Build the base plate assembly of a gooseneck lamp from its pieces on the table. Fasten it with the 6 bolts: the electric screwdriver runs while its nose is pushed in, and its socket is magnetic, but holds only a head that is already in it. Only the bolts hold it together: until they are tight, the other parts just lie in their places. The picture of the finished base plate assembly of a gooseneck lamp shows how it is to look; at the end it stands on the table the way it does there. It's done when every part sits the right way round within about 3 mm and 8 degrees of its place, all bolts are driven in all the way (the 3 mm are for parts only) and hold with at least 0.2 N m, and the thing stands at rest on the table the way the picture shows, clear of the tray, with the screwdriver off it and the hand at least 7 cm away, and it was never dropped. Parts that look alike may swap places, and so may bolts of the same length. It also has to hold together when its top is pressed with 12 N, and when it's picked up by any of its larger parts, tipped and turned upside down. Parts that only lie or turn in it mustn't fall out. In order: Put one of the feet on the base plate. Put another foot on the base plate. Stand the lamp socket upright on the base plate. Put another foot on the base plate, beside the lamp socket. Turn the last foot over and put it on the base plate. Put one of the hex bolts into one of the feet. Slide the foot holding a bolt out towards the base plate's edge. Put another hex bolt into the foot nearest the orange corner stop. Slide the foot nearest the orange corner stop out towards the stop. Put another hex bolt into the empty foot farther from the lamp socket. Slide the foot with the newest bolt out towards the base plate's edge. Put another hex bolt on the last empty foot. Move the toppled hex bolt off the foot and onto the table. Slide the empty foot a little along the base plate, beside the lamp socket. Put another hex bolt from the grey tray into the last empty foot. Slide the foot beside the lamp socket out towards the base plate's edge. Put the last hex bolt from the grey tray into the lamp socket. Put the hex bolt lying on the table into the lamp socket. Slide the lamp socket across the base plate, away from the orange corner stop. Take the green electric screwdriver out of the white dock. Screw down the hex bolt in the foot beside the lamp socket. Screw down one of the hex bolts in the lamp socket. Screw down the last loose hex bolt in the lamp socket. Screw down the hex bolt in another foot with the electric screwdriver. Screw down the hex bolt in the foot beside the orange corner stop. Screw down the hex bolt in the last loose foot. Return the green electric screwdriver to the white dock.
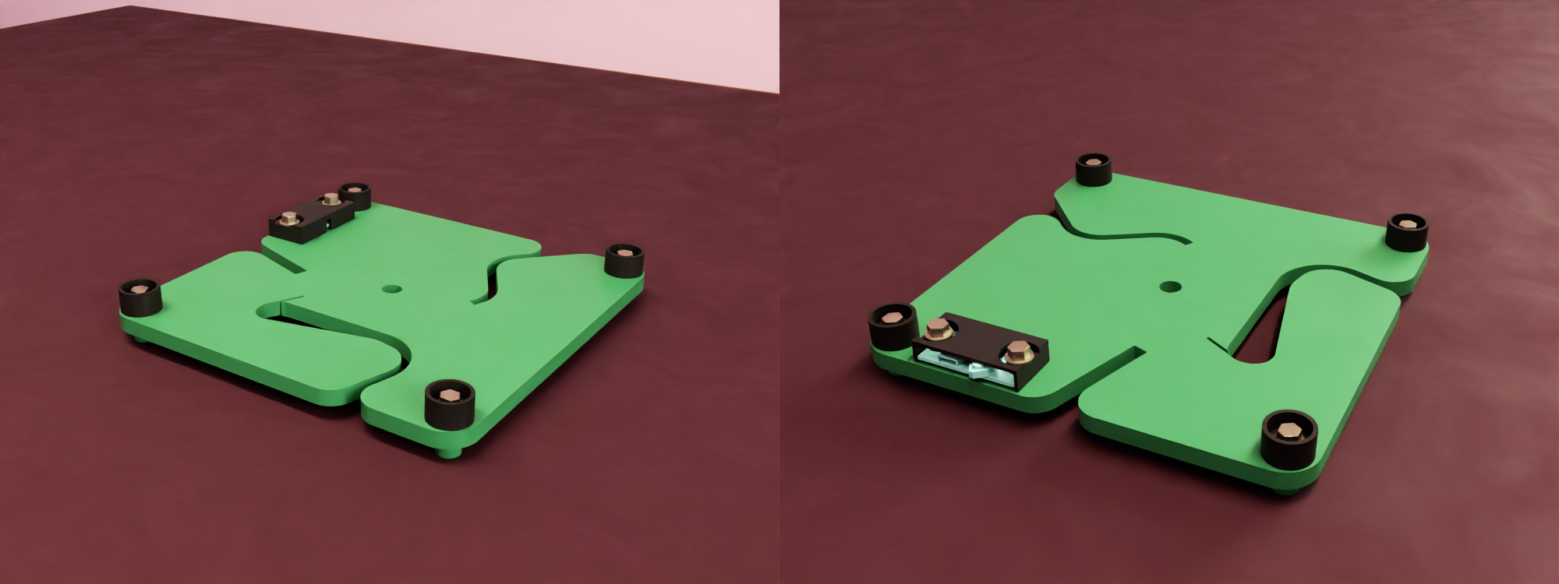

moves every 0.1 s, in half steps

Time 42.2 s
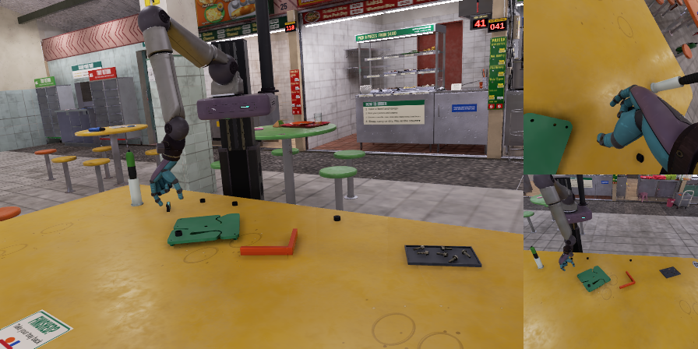C513 R414590579527596495407527524041t515509625i515586626m507544574r490540566l478539559e416448599

R492496540504550508500
R494498542506550509500
R495500540506548509500
R493500539506548509500
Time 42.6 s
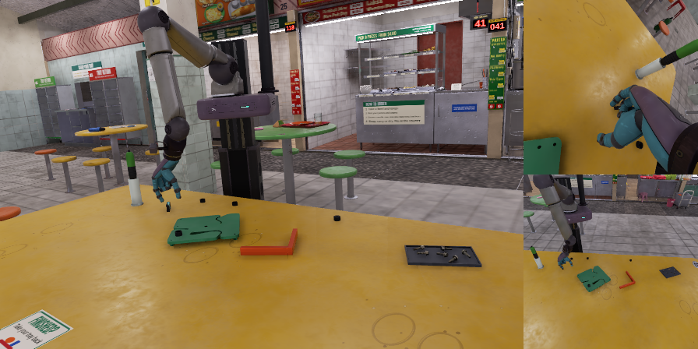C513 R412590585520598491416522550041t515509625i515586626m507544574r490540566l478539559e416448599

R491498538508548510500
R491496538509550508500
R491496538509550508500
R491498538510550507500
